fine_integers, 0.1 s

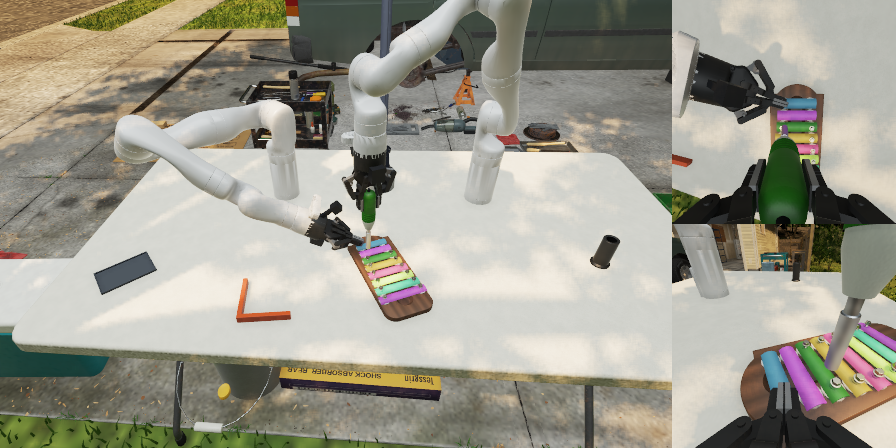R 352 -73 44, -7 89 -46, 100 8 0, 0. L 396 -36 215, 0 0 -100, -41 91 0, 36. Camera 1209 -29 790, -78 -9 -62, -9 100 -3
35192,-7328,4358,-14796,-15974,-9030,0,39615,-3648,21473,-6563,30715,7,3587

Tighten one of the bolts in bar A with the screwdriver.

35289,-7367,3792,-14917,-16020,-8956,0,39556,-4089,21430,-6560,30724,-58,2608
